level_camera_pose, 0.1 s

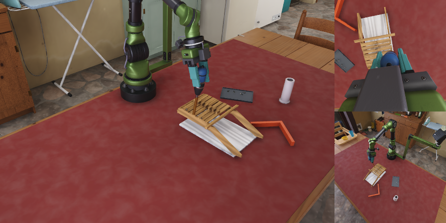R 122 531 935, 21 95 -25, -69 -3 -72, 40. Camera 771, 0 58 82, 100 -1 0
R531633484521595475431497428040

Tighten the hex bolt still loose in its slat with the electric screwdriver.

R534633480514597483431497428030
